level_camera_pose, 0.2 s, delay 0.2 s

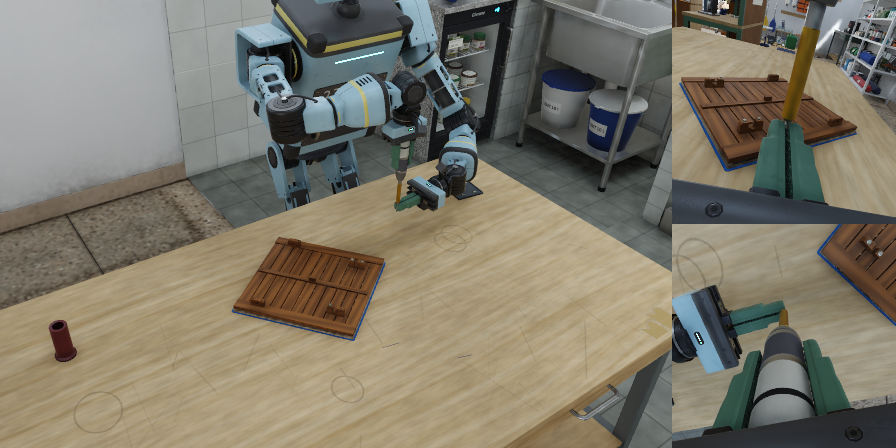R 195 873 1549, 0 100 1, -82 0 -57, 31. L 203 1014 1554, -80 6 -60, -60 0 80, 2. Base. Camera 1143, 1 57 82, 100 -3 0
R549718637500600501418500443031 L551754639420506440440500580002 B500500500

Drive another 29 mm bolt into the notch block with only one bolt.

R549718638500600500418500443001 L551753639420506441440500580000
